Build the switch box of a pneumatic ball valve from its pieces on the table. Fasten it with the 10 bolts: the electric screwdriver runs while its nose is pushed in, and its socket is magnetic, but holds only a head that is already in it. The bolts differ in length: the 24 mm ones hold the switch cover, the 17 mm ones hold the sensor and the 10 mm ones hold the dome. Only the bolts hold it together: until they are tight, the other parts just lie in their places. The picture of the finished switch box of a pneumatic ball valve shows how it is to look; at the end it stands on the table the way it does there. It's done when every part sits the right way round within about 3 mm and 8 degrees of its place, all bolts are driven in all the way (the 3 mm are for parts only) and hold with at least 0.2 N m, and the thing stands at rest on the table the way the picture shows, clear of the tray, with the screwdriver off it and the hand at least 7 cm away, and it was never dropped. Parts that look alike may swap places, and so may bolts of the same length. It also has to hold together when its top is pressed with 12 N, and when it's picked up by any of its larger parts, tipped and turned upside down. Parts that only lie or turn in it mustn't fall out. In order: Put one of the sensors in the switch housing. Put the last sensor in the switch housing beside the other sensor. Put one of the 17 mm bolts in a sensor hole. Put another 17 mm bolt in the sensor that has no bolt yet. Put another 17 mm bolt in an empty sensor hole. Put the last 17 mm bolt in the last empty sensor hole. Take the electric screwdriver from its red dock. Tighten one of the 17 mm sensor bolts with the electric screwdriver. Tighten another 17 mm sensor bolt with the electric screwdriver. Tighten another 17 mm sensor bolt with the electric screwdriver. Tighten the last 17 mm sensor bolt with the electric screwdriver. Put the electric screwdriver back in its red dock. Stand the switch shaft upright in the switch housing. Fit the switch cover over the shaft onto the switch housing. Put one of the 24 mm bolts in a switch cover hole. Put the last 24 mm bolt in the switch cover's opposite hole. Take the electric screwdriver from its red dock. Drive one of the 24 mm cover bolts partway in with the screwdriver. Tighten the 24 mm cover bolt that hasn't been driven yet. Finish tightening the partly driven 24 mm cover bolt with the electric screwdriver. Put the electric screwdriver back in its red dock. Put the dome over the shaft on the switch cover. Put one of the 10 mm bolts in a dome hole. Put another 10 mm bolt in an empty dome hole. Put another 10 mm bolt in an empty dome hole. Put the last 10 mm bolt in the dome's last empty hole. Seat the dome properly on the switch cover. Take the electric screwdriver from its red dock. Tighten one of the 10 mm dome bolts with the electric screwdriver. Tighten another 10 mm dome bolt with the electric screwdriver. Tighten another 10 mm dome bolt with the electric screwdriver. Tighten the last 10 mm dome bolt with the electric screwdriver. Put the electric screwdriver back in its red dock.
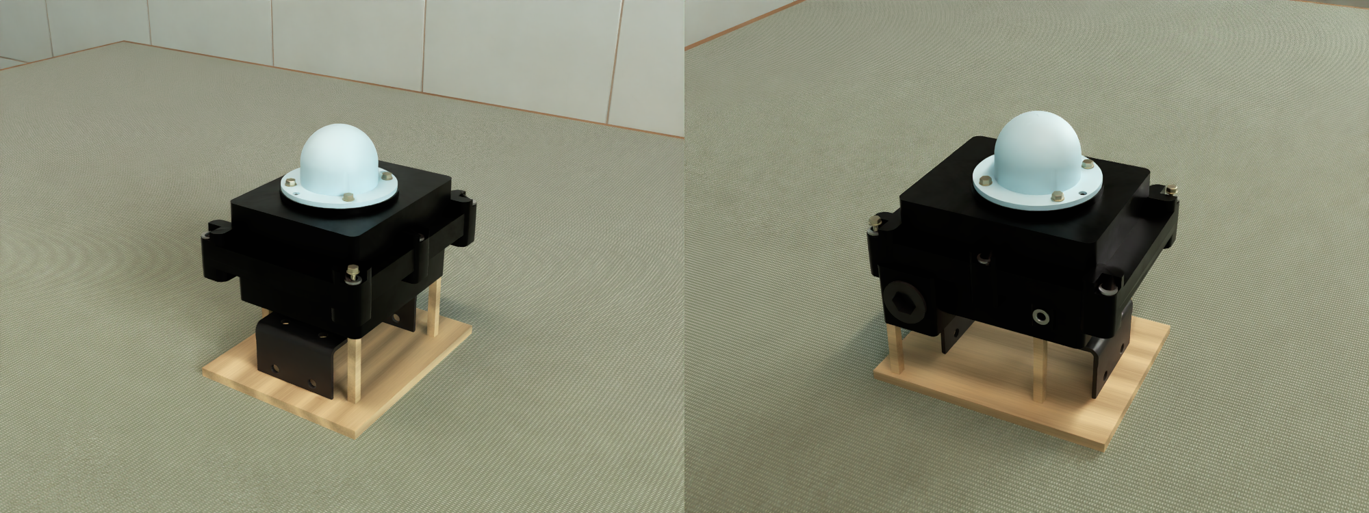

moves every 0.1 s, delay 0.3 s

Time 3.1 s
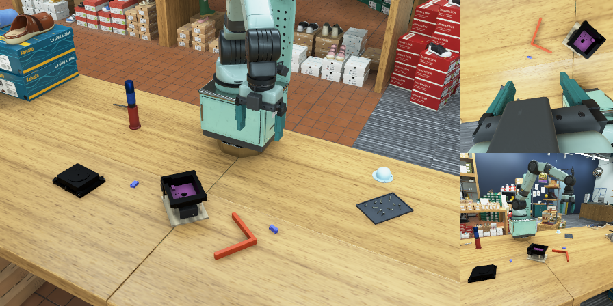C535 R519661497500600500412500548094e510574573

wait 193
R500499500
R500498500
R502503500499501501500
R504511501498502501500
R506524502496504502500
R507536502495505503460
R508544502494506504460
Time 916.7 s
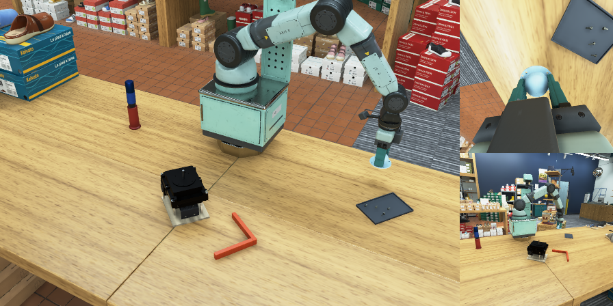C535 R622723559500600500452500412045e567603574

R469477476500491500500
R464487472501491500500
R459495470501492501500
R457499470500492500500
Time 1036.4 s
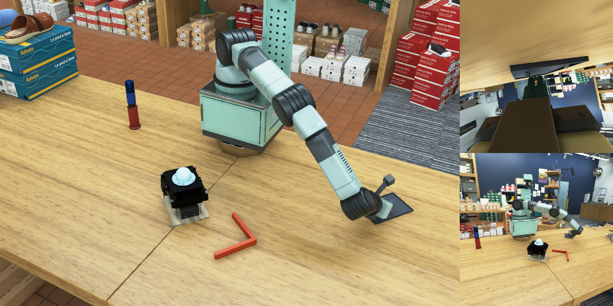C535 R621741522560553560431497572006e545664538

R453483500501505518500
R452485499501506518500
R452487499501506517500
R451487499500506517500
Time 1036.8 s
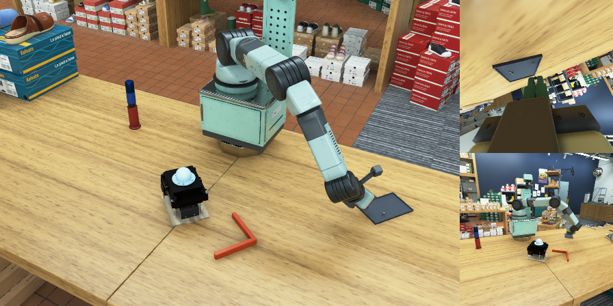C535 R601733522551566556441479578006e538636536

R450487499499506518500
R451489499499507518500
R452490499499507517500
R452490500498507517500
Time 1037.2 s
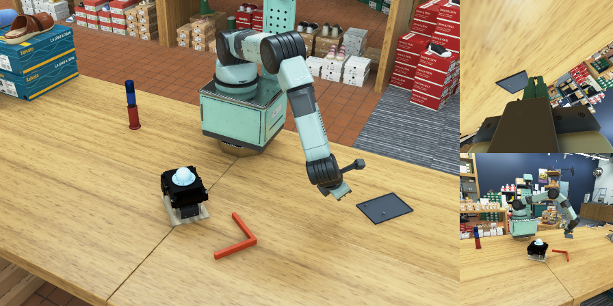C535 R579727522538577551457466583006e534620540

R449490500497507517500
R448490499496507516500
R446489498495507517500
R447489497495507516500
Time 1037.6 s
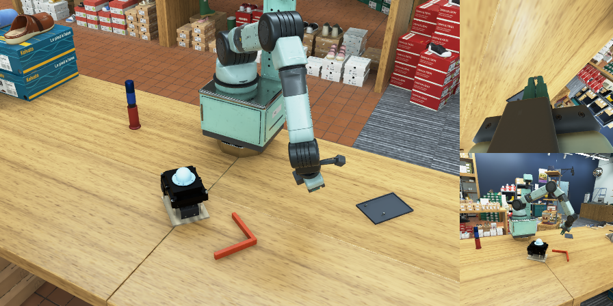C535 R561724521525585546473460588006e533611543

R446489497494507516500
R447489497494507515500
R448489497493507515500
R447490498493507514500
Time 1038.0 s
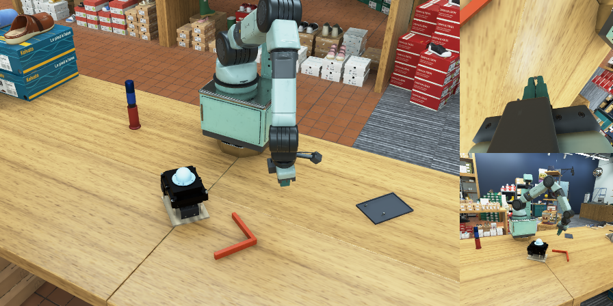C535 R537719520509592538493463593006e532602549

R447490499493507514500
R446491498492507513500
R446494498492506513500
R445496499491506512500
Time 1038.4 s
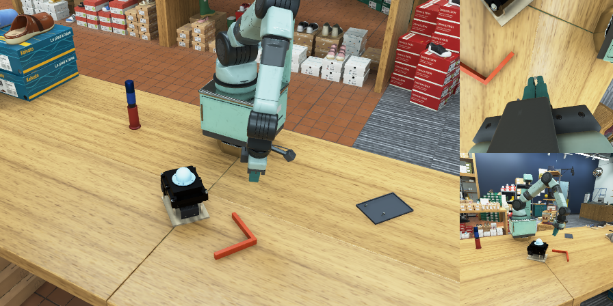C535 R511714520490596527512475596006e531594554

R447499501491505511500
R450502501492505510500
R458504500494504509500
R471505499495503506500
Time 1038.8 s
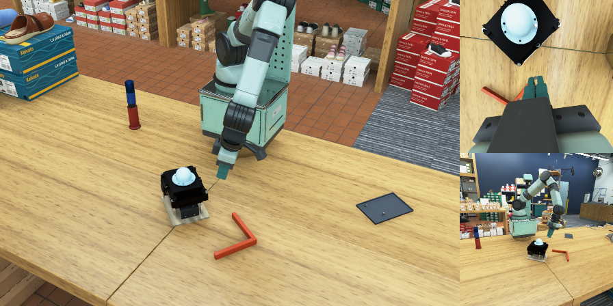C535 R488712519476596516524490597006e529593555

R483505499497501504500
R492505499
R498504499
R500502500
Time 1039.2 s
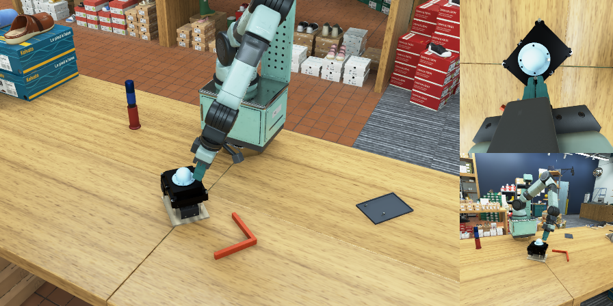C535 R475714519467594510529500596006e527595552

hold
hold
hold
hold
hold
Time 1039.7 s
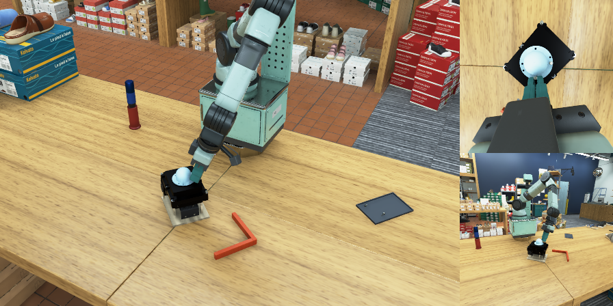C535 R474715519467594510529500596006e527596551

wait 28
R500501500
R500502500
R500502500
hold
R500501500
hold
R500501500
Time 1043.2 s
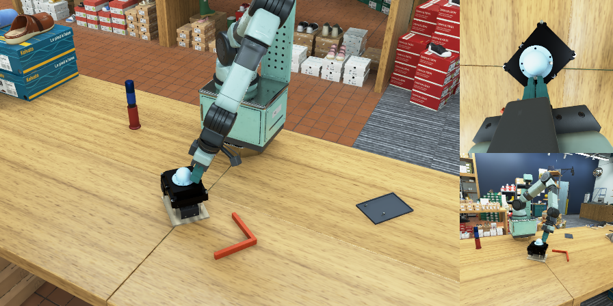C535 R474715519467594510529500596006e527596551

hold
R500501500
hold
R500501500
R500502500
hold
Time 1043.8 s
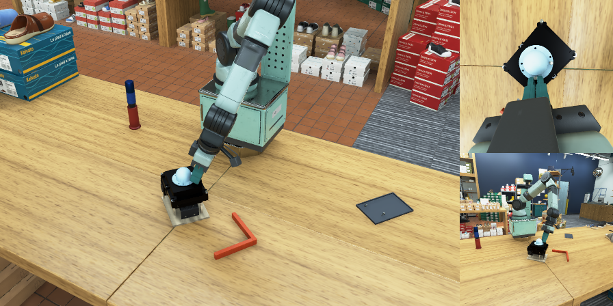C535 R474716519467594510529500596006e527597551

R500502500
hold
R500501500
R499501500
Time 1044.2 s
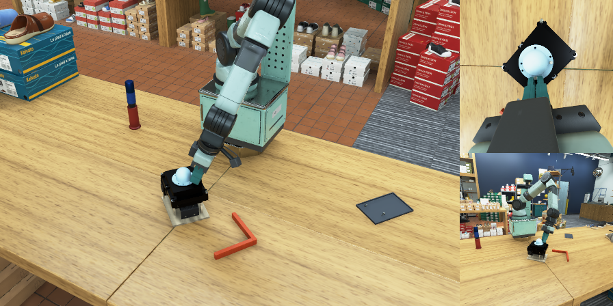C535 R474717519467594510529500596006e527597550

R499502500
hold
R500499500
hold
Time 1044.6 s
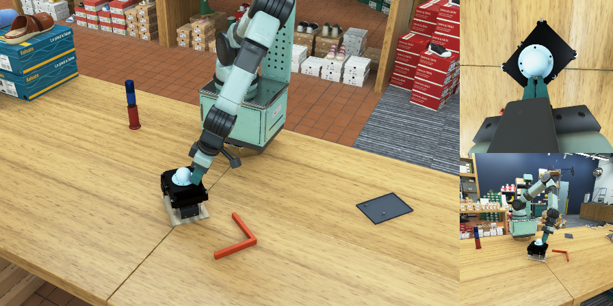C535 R474717519467594510529500596006e527597550

hold
hold
hold
hold
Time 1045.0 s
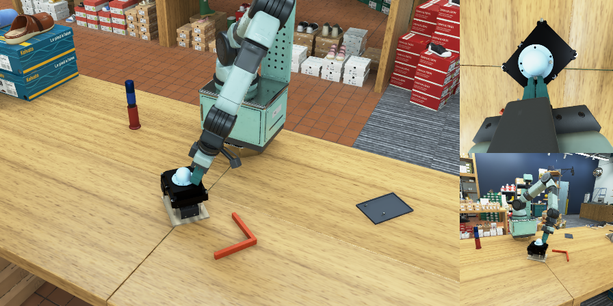C535 R474717519467594510529500596006e527597550

hold
hold
hold
hold
hold
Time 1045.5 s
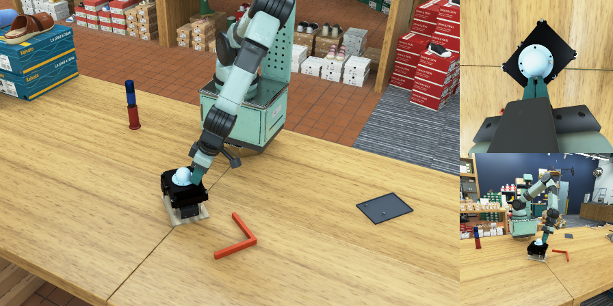C535 R474717519467594510529500596006e527597550

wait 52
R500499500499501500514
R500499500499501500504
R500500500500500500500
hold
hold
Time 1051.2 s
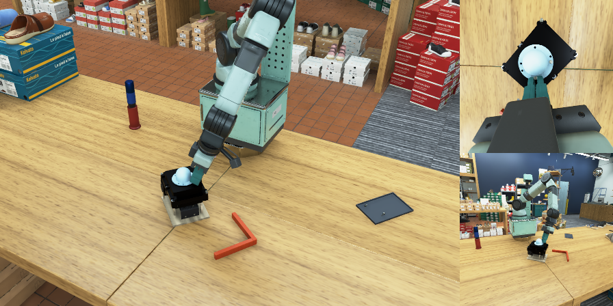C535 R474717519467594510529500596006e527597550

hold
hold
R500498500
R501495500
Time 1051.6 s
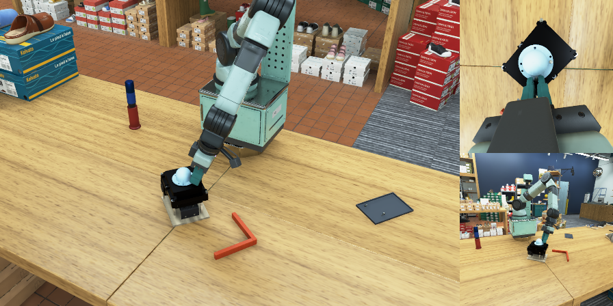C535 R474717519467594510529500596010e527597550

R504493500500499499500
R510493500499497497500
R520497499498495494500
R529501499498494491514
R538506499498491488500
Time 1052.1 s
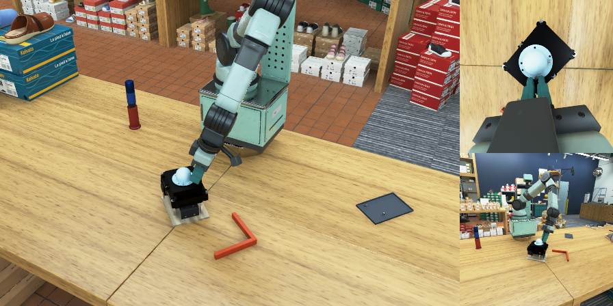C535 R475715519468594509528500596010e527595553

R544510498498489487500
R549511498498489486500
R549510500498489485500
R550511500499489485500
